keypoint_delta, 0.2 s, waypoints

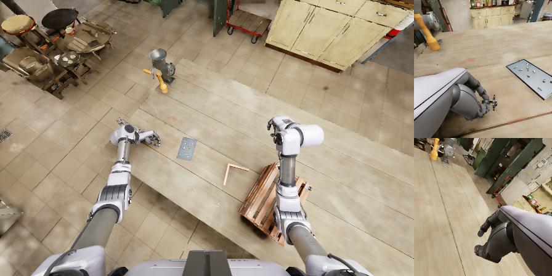R 321 630 280, 5 100 1, -11 0 99, 9, tips 15 30 124, 22 63 125, 5 44 74, -11 40 66, -27 38 60. L -319 839 289, 38 87 -32, -38 -16 -91, 0, tips 14 -38 124, 21 -56 125, 5 -45 63, -12 -43 56, -28 -40 51. Base. Head 0 69. Camera 869, 0 93 36, 100 0 0

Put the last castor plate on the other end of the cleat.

R499500501500500500499500500t500500500i500500500m500500500r500500500l500500500 L499484502502498499502498499t503489497i499511497m500500500r500500500l500501501 B500500500
